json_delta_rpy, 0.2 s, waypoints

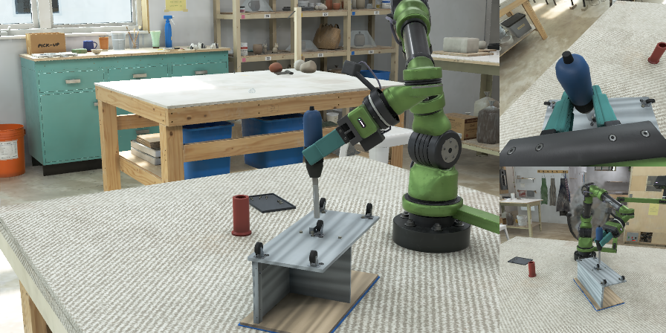R 407 138 276, 57 -58 -58, -73 -68 -4, 32. Camera 1087 1149 540, -46 -85 -23, -88 48 -2

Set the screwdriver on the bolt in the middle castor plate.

{"arm": {"position": {"x": 1.4, "y": 1.1, "z": -9.7}, "rotation": {"roll": -3.7, "pitch": -0.9, "yaw": -1.1}, "grip": 0.24}}
